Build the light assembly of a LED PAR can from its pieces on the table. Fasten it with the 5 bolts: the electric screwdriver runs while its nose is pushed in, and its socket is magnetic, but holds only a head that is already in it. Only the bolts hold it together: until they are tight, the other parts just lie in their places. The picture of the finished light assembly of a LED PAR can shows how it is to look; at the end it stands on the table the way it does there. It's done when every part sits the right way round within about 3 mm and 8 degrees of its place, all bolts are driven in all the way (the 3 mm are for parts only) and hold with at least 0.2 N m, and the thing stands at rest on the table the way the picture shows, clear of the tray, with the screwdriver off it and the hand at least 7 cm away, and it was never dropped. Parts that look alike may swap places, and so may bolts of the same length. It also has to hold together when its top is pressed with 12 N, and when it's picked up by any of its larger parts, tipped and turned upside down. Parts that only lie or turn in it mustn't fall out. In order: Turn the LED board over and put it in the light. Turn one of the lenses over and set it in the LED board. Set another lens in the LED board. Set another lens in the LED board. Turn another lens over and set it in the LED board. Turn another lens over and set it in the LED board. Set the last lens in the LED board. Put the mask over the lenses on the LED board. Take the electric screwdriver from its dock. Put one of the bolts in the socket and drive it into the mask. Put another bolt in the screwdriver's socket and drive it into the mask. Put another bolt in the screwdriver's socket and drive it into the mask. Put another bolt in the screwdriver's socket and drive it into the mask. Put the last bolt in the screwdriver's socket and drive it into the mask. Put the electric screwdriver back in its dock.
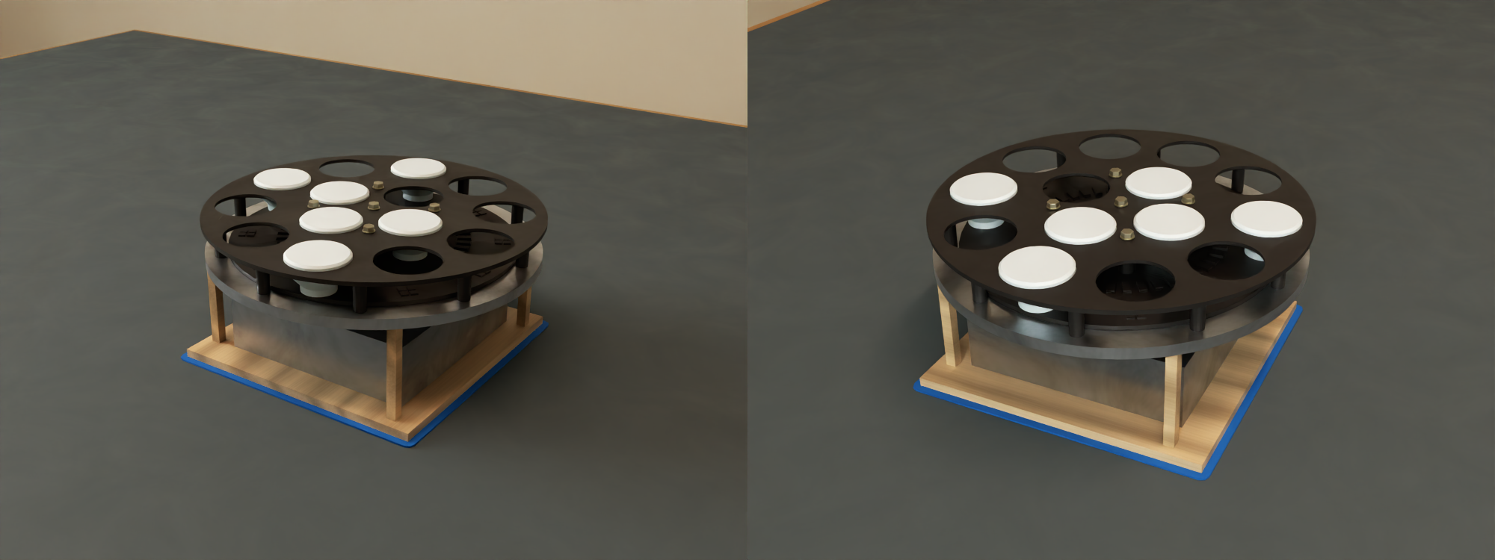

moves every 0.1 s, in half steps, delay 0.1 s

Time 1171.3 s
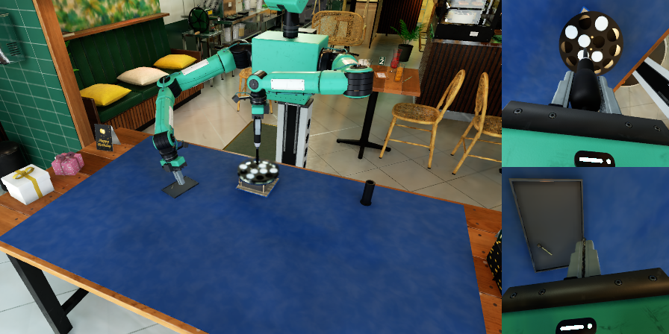C533 R421718547529595488580469449001e396638642 L504658558500600500501500600035e591593525

R548472497503538461500 L438480471499480502500
R547474496504536460500 L438482471499480502500
R547476496507534459500 L437484470499480502500
R547478496508532458500 L437484470500480500500
R548478495508530458500 L437484470500480500500
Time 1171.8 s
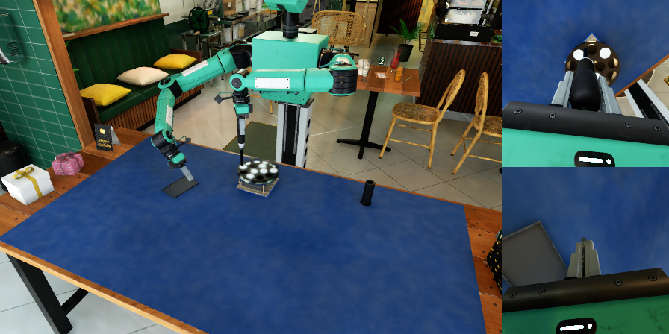C533 R434711545558578476540448424001e396643649 L485654549500600500481501598035e575591528

R551478494511530458500 L436484472499480502500
R548478495514528457500 L442488474499482502500
R548480495515524456500 L445494476499482502500
R546482493516522454500 L455498479499484502500
R548482495518522455500 L468500485499490502500
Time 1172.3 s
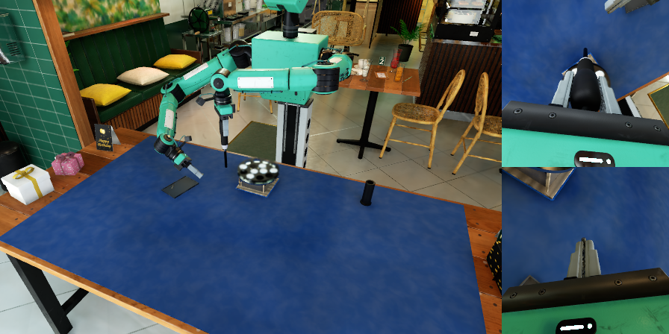C533 R446706544578554468498451413001e399650651 L469652542500600499464501593035e562592533

R548480495518520455500 L486498492
R549480496519516454500e519532495 L497496498500498500500
R548482495520514452500
R546484491522512453500
R546486491522510453500
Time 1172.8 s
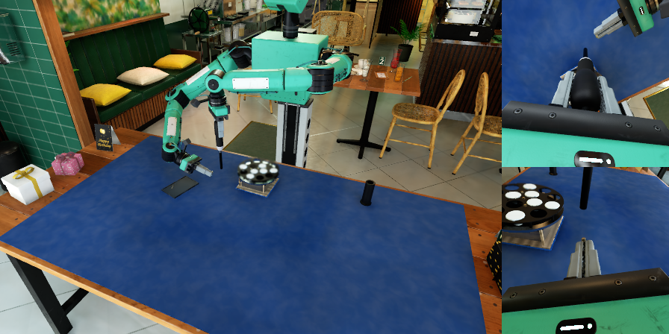C533 R458702542590525463469476408001e404659651 L467653541500600499462501593035e560592534

R542486490519506457500
R535488492517504462500
R523492493513502474500
R512494497507502485500
R507496501
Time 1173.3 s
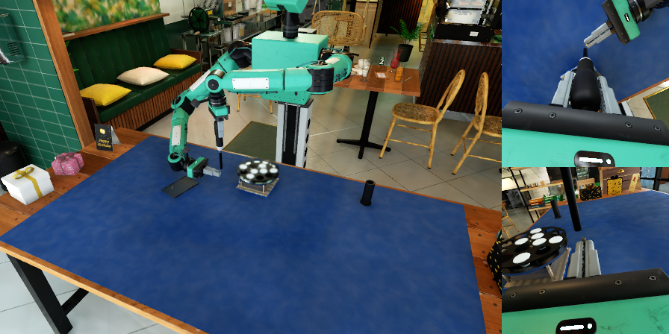C533 R465700539592503462462500408001e410666648 L467653541500600499462501593035e560592534

R504498501
hold
hold
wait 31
L498500499
L491506495
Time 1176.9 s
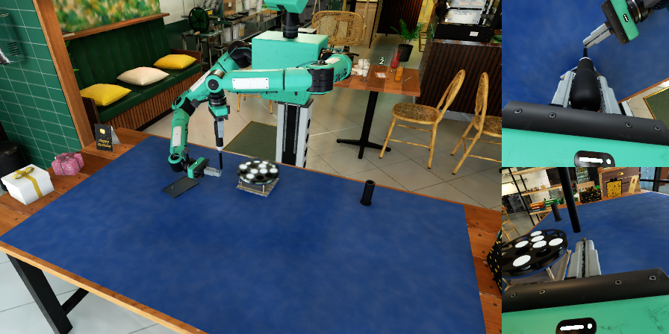C533 R465700539592503462462500408001e410667648 L466653541500600499462501593035e560592534

L491508495
L497506498
L503502500
R503496502 L504500501
L503500500
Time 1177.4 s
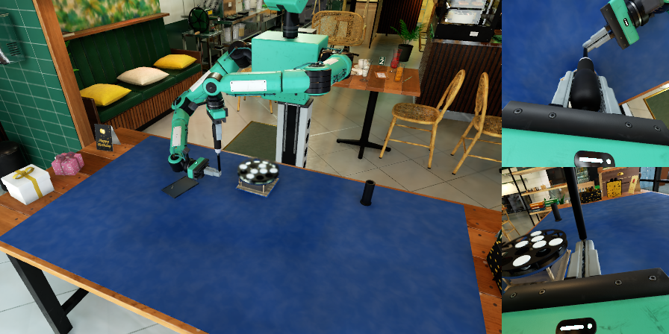C533 R465700539592503462462500408001e410667648 L465655540500600500462501593035e558594534

hold
L503502500499508502500
L506502499500524503500
L506502499500534503500
L506502499499536502500
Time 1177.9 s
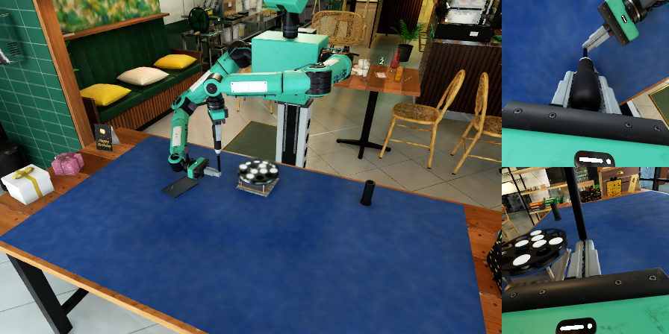C533 R465700539592504462462500408001e410667649 L465655539499600501476499597035e559595534

L504502501499536502500
L503500502499536502500
L503500500500536500500
L502500501497536500500
L503500502499536502500
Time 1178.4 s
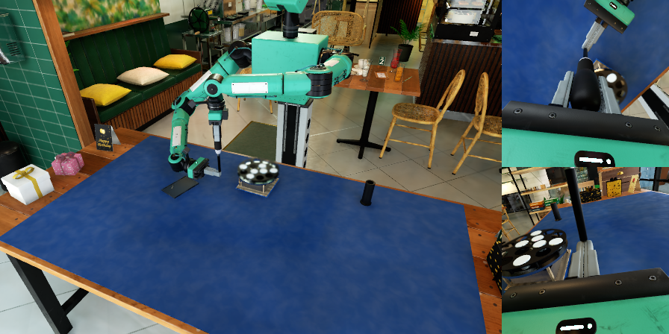C533 R465700539592503462462500408000e410667649 L465656539499600501509499600035e559596534

L504500501500536500500e496500502
L504500501500518500500
L503500502500490500500
L503498502500480500500
L502498501500488500500
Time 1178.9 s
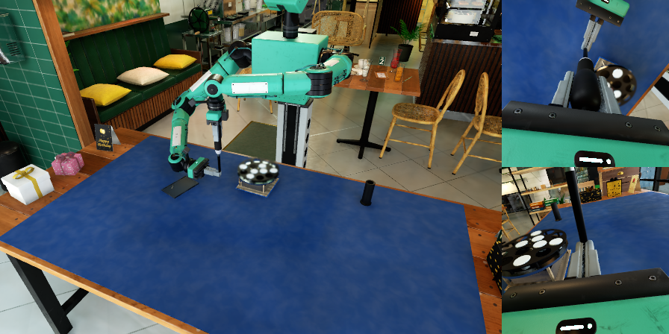C533 R465700539592503462462500408001e410667649 L465656539499600501518499598035e559595534

hold
hold
L504498501
hold
hold
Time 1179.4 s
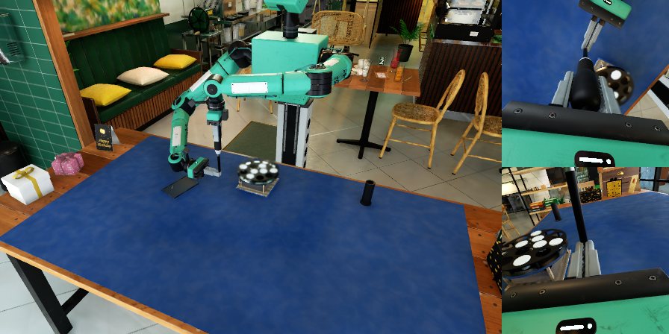C533 R465700539592503462462500408001e410667649 L465656539499600501515499599035e559595534

hold
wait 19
R502498501500500500514
R502498501500500500512
hold
hold
